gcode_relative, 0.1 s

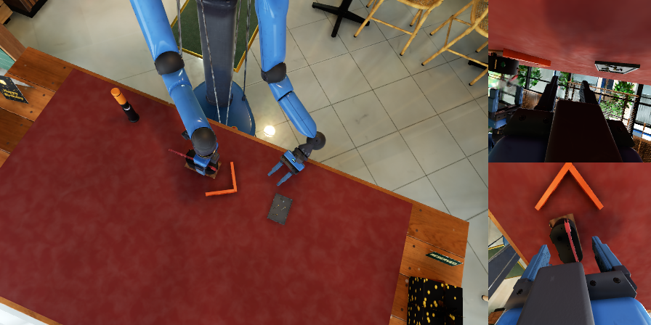R 527 115 138, 0 0 -100, 97 -26 0, 84. L 511 394 63, 71 -54 -46, 60 80 -1, 44. Base. Camera 834 249 1154, -31 0 -95, -20 98 7

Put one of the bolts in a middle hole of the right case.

M100 (base) 4.2 23.7 -1.7
